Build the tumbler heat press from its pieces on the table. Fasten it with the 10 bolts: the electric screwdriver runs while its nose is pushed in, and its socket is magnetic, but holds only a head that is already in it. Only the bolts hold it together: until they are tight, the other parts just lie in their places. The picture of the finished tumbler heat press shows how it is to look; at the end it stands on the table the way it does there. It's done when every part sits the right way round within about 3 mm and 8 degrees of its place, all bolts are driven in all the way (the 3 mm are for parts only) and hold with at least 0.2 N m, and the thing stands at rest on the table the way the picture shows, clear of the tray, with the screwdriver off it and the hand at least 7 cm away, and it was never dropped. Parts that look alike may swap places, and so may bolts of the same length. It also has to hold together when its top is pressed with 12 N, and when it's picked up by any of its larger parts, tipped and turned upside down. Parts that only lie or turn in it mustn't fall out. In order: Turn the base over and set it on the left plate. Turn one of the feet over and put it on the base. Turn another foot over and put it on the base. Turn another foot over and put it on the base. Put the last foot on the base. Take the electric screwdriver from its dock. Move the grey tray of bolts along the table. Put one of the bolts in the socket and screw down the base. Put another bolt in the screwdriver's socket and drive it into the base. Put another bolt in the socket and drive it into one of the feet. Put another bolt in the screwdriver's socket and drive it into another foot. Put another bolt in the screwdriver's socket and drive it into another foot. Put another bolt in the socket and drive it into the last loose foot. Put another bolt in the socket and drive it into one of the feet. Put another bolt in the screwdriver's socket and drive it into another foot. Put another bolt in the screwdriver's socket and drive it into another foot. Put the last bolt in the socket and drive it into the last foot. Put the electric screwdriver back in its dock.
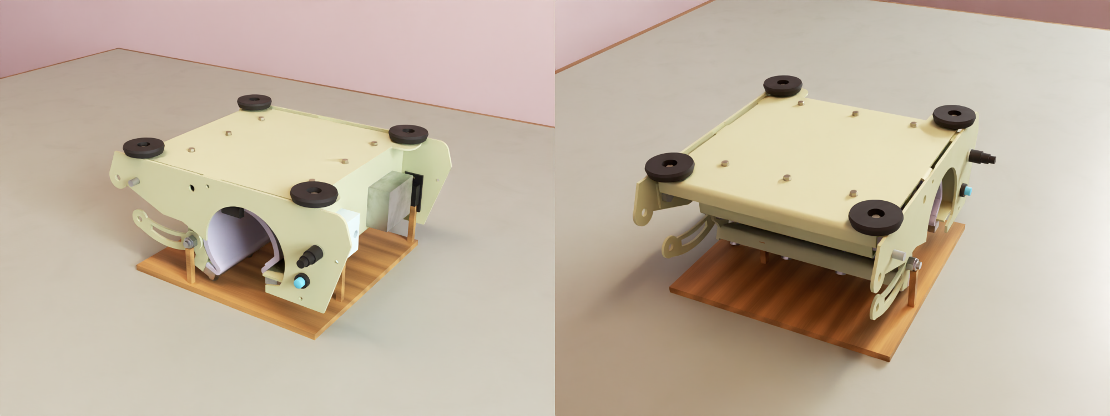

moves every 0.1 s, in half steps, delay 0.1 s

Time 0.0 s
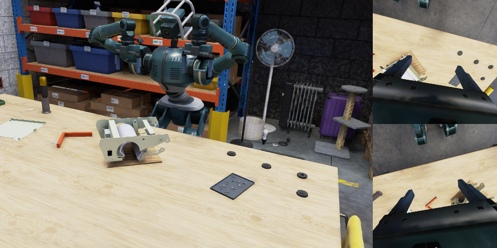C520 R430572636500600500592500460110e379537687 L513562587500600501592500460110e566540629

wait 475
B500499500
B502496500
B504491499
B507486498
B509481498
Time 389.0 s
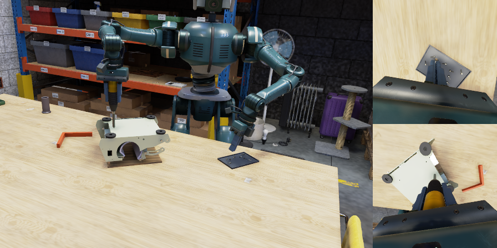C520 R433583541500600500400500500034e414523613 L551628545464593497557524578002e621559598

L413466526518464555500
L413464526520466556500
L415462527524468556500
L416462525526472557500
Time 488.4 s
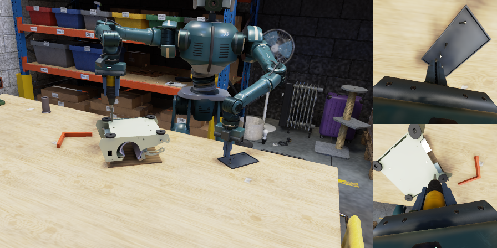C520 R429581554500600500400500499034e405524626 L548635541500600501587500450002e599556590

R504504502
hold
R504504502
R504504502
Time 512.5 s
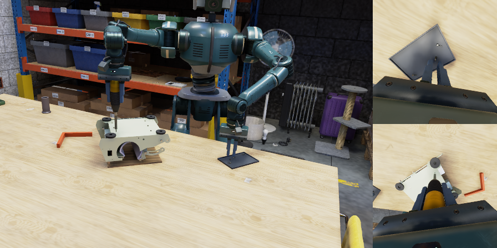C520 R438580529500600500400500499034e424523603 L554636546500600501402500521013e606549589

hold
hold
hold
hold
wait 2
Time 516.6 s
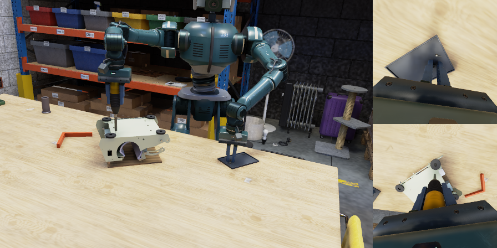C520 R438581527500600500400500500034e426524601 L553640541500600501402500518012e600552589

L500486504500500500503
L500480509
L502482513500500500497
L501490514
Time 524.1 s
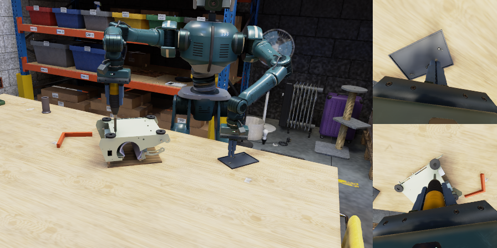C520 R438582528500600500400500499034e425524602 L553635544500600500400500507002e604548589

R503506499 L477488508497520519500
R504512497 L464482512494532531500
R503514499 L452478517490540540500
R503518499 L445474518485546544500
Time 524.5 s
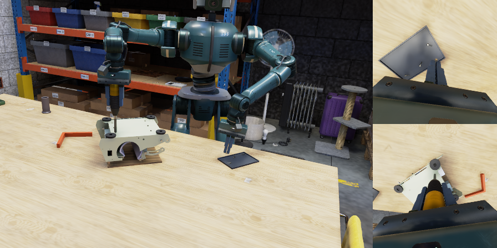C520 R438583527499600500400499500034e426525601 L546632547479598498406480529002e612549591

R501516498 L440472518480548546500
L439470519475546546500
R500514500 L440470518471544546500
L440468518468544546500
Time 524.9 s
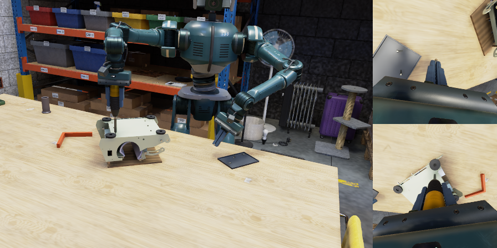C520 R438584527499600500400499500034e426525601 L533625551447584494432462563002e620555596

R500516500 L442466519464540546500
L442464519461536547500
L444464520457534545500
R501516498 L444464520456532544500
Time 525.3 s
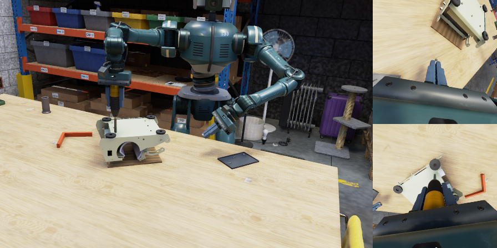C520 R438584527499600500400499500034e426525601 L521618555420559492466466588002e623567603

L444464520454526543500
L444466520452520542500
L444472515459514534500
R500514500 L443478508468510526500
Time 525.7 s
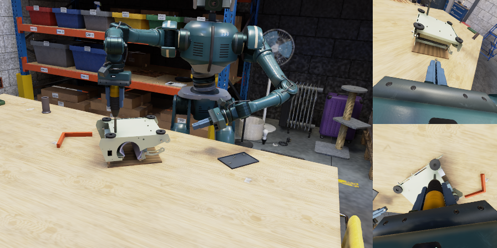C520 R438584527499600500400499500034e426525601 L510610559405531490487491599002e618582612

L446486503480508516500
R500514500 L454494500491504509500
L470498497
L484500496
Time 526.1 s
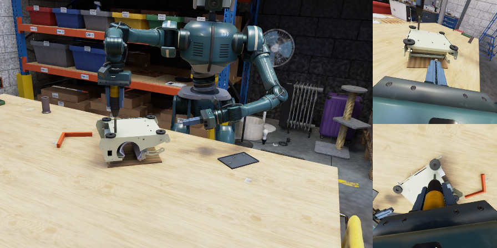C520 R438584527499600500400499499034e426525601 L501608559403522491491499600002e611587613

R500514500
hold
L499500497
R501514498
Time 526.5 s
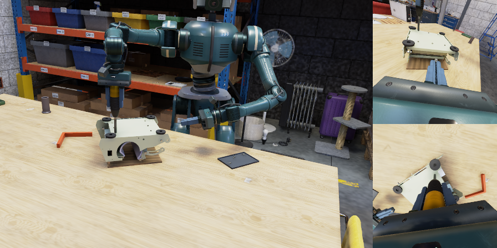C520 R438584527499600500400499499034e426525601 L500608559403522491491499600002e609587612

hold
hold
R503516499
hold
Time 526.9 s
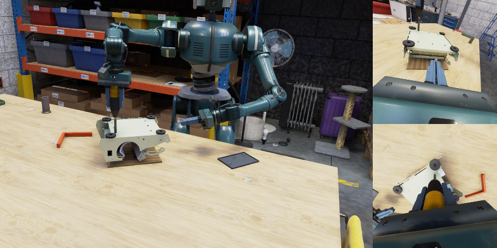C520 R438584527499600500400499500034e426525601 L499608559403522491491499600002e609587612

hold
hold
R500516500
hold
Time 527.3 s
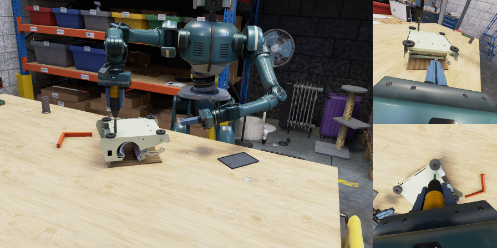C520 R438584527499600500400499500034e426525601 L499608559403522491491499600002e609587612

hold
hold
hold
hold
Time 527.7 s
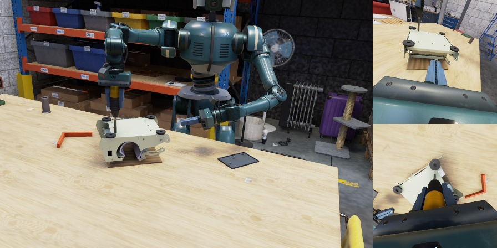C520 R438585527499600500400499500034e426525601 L499608559403522491491499600002e609587612

hold
hold
hold
hold
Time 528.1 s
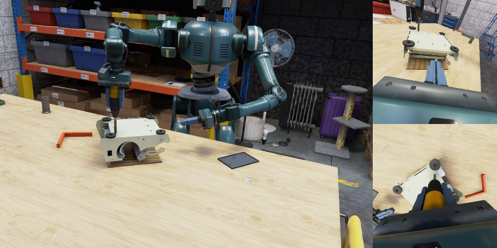C520 R438585527499600500400499499034e426525601 L499608559403522491491499600002e609587612

hold
hold
hold
hold
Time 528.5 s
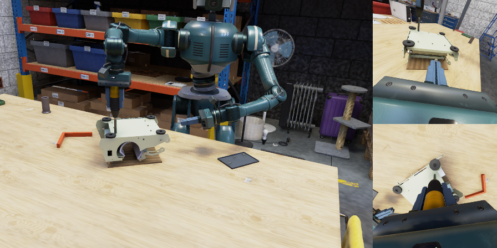C520 R438585527499600500400499499034e426525601 L499608559403522491491499600002e609587612

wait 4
R500512500
R500504500
R502492501
R504478502
R514466508
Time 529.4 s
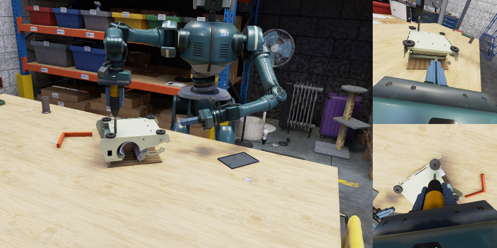C520 R438583527499600500400499499034e425525601 L499608559403522491491499600002e609587612

R533456518
R552466530
R569478540e490480515
R584486546
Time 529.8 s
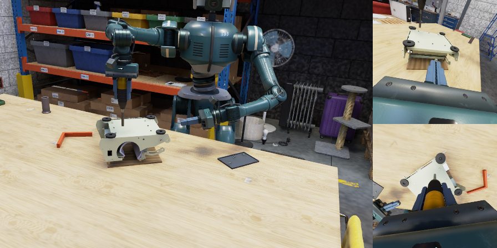C520 R448576533500600500400500499034e423520604 L499608559403522491491499600002e610587612

R593488551
R599490552
R602494551
R602494551
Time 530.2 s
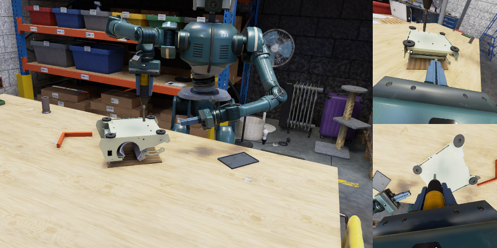C520 R469575544500600500400500499034e424518604 L499608559403522491491499600002e610588612

R599494552e524482486
R597494553
R592494552
R582496549
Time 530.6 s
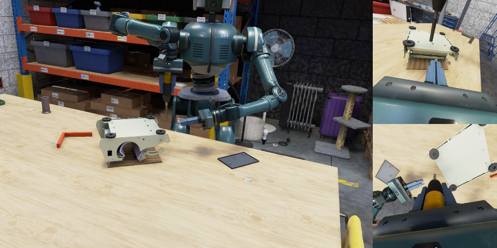C520 R489574555500600500400500499034e430515601 L499608559403522491491499600002e610588612

R568502539
R547506526
R526506514
R509504505
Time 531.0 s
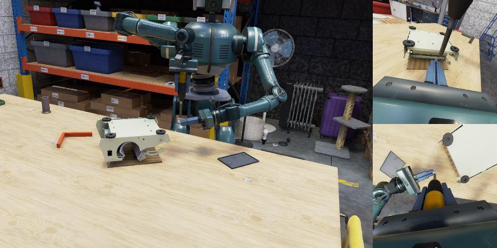C520 R500575561500600500400500499034e434514598 L499608559403522491491499600002e610588612

hold
R500500500
hold
hold
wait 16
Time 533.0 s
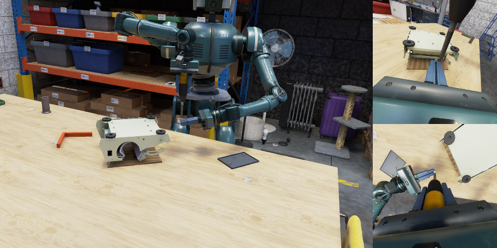C520 R500575561500600500400500499034e435514598 L499608559403522491491499600002e610588612

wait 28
R501498498
R498500495
R499504490
R499508490
R499510493
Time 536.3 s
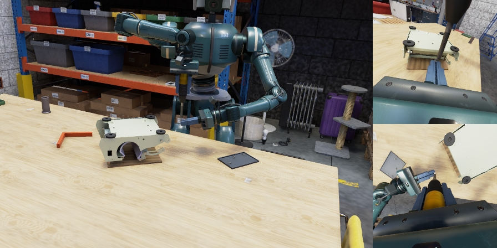C520 R500577560500600500400500500034e435515597 L499608559403522491491499600002e610588612

R499510497
R500512500 L500500500499500502500
R500514500 L498496499498500508500
R500516500 L496494500498500517500
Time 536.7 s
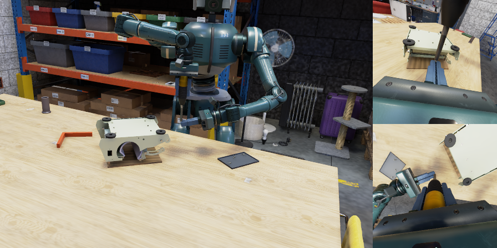C520 R500578559500600500400500499034e435516597 L500609559403522491491499600002e610588612

R502514501 L496492500498500524500
R501512503 L496490500498500529500
L498490499498500524500
L498492499498500517500
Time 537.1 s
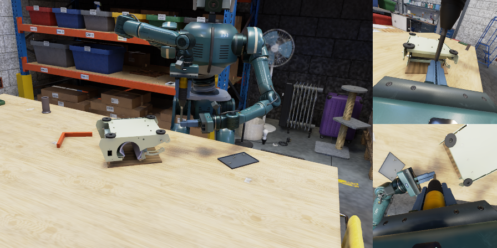C520 R500580559499600500400499499034e435517597 L499609559401506491491499600002e605594617

R499504502
R499498502
R499494502
R499496502
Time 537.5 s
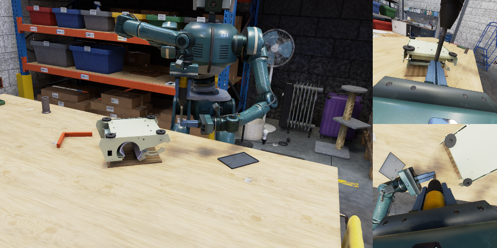C520 R500579559500600500400500499034e435516597 L499608558400502491491500600002e602596619

R499498502
hold
hold
hold
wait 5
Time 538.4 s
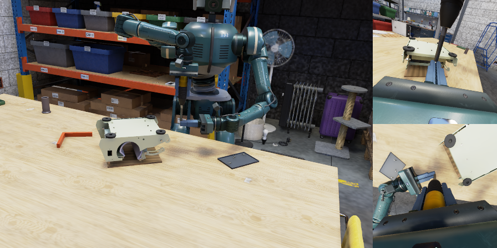C520 R499578559500600500400500499034e435516597 L499608558400501491491500600002e602597620

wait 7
L500500500500498500514
L500500500500498500508
hold
hold
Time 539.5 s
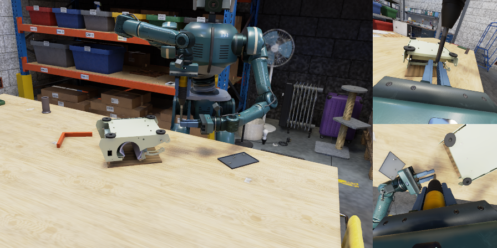C520 R499578559500600500400500499034e435516597 L499608558400502490490500600009e602597620

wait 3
R501496498
R500492500
R500482500
R497474501 L502500501
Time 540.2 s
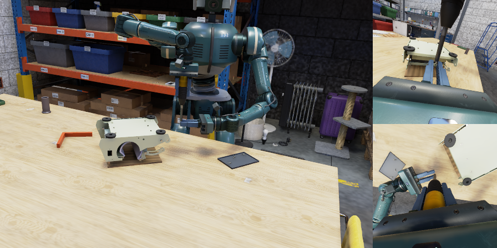C520 R499578559500600500400500499034e435516597 L499608558400501490490500600009e602597620

R494468503 L506500501499500497500
R480470512e482482516 L518502501500500488500
R463478523 L533502502498502478500
R442490535 L547506501490504467500
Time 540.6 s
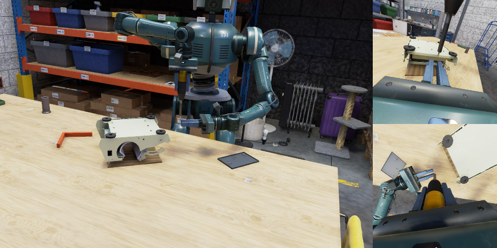C520 R497572561500600500400500499034e431513600 L501608558401507490490500600009e608594618

R424500543 L557514499480506457500
R412504548 L557520497468510455500
R411508552 L549524493456516456500
R417512548 L544526490451524455500
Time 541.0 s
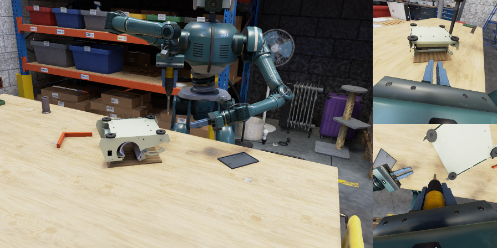C520 R480572570500600500400500499034e416516613 L513612558406534492499520598009e620582612

R429516539 L543528487450528457500
R450516525 L546530486454532459500
R472514514 L545528488454536459500
R487510507e493500512 L546526486457538458500e505458473
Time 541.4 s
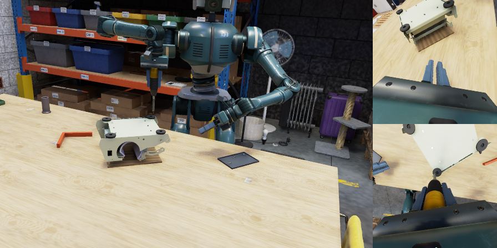C520 R468575577500600500400500499034e408520622 L521617556418557493525546585009e623575608

R496506503 L546526486460540460500
L546526486463544459500
L545528488466548459500
L545526488469550460500
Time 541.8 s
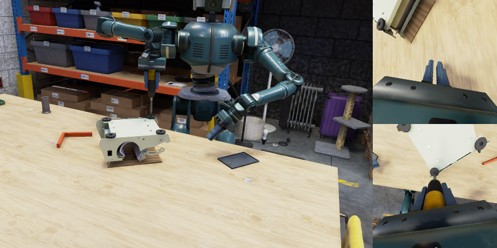C520 R466577577500600500400500499034e407520624 L531622553436577495562555556009e623568603

L548526487474550461500
L550526488476552460500
L547526489480556462500
L550524488484558462500
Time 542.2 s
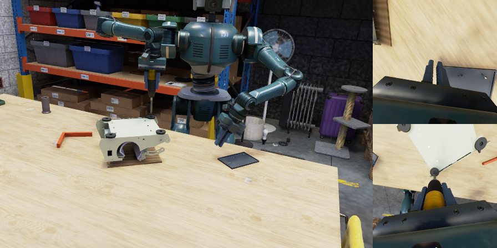C520 R466577577500600500400500499034e407520624 L542629550463593498592537511009e619561597

L550524488487558461500
L550520488491556463500
L544518490495552468500
L536512492498540474500
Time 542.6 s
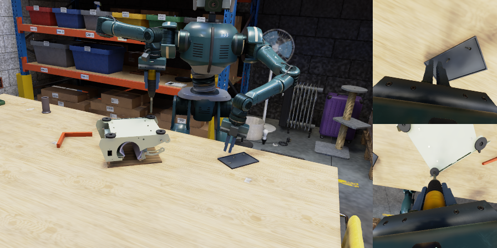C520 R466577577500600500400500499034e407520624 L551633548485599500595514473009e615558595

L523508495499528481500
L513506498499516490500
L505504498500506496500
hold
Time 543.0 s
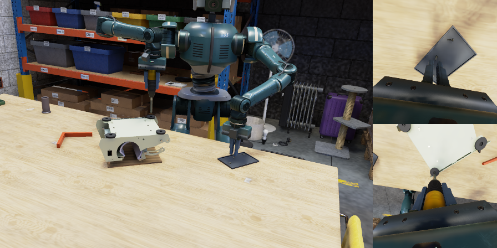C520 R466577577500600500400500499034e407520624 L556635547500600500588501452009e611557593

hold
hold
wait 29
R500500500
R499504497 L500506500500498500500
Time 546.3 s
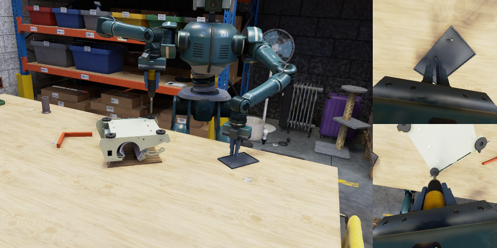C520 R466577577500600500400500499034e407520624 L557635547500600501588500452009e611557593

R500508496 L499514502500496500500
R500510496 L499520502
R500508496 L499520502500498500500
R499506497 L500516500
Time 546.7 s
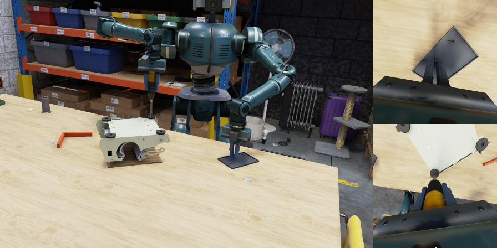C520 R466580576500600500400500499034e407521623 L557639547500600501589500454009e610558593

R501504498 L501510498
R500504500 L502506501
hold
R498504499
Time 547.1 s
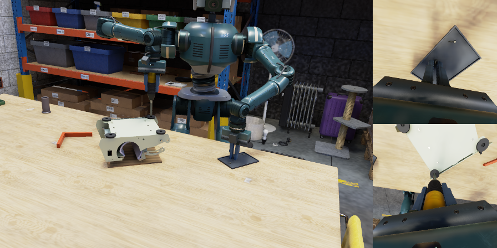C520 R466580576500600500400500499034e408521623 L557640547500600500589500454009e610559593

L500502500500500500491
hold
R501502498
hold
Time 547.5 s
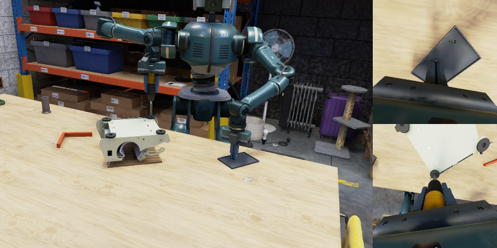C520 R466581576500600500400500499034e408521623 L557640547500600500589500454002e610559593

hold
hold
R501498503
R500500504
hold
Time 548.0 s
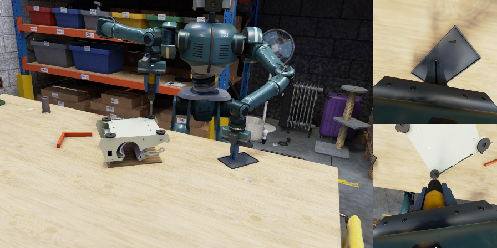C520 R466581576500600500400500499034e407521623 L557640547500600500589500454002e610559593

R500502500 L500492500
R500504500 L500480500
R501504498 L501474498
L501476498
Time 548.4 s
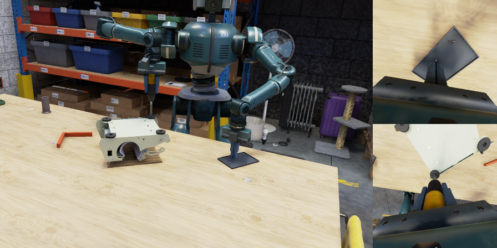C520 R466581576500600500400500499034e407522623 L557638547500600500589500454002e610558593

R501504498 L500486500
R499506497 L500494500
R501510498
R500514500
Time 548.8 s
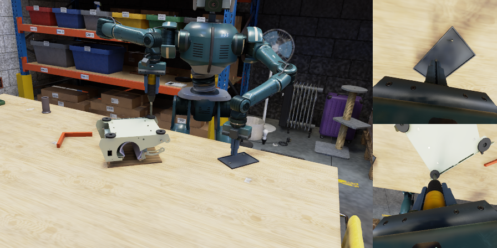C520 R466582576500600500400500499034e408522622 L557635547500600500589500454002e611556593

R499516502
hold
hold
hold
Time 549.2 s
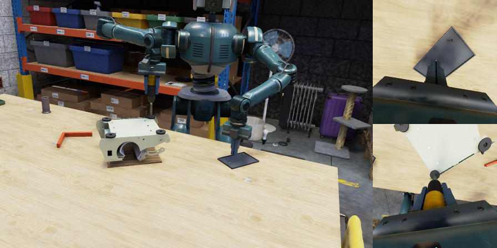C520 R466583576500600500400500499034e408522622 L557635547500600500589500454002e611556593

hold
R498510499
hold
hold
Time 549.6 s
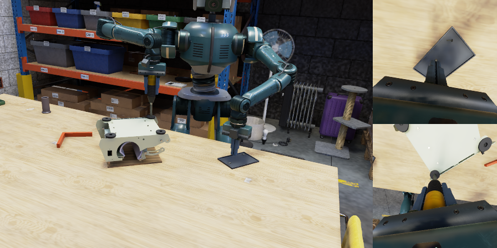C520 R466583576500600500400500499034e408522622 L557635547500600500589500454002e611557593

R500510500
hold
hold
hold
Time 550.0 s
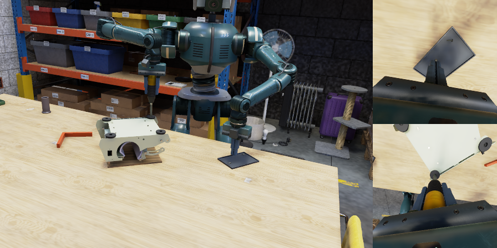C520 R466583576500600500400500499034e408522622 L557635547500600500589500454002e611556593

hold
hold
hold
hold
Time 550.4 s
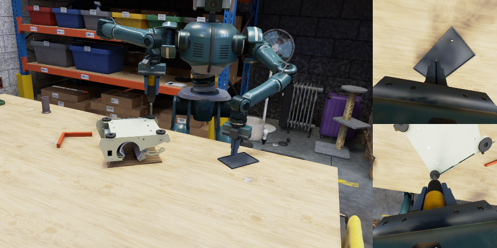C520 R466583576500600500400500499034e408522622 L557635547500600500589500454002e611556593

hold
hold
hold
hold
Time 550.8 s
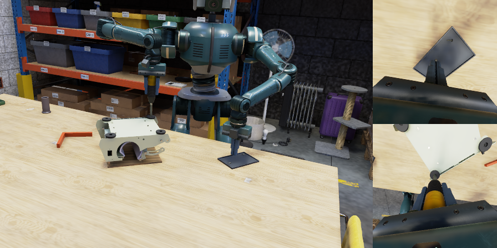C520 R466583576500600500400500499034e408522622 L557635547500600500589500454002e611556593

hold
R500508500
hold
hold
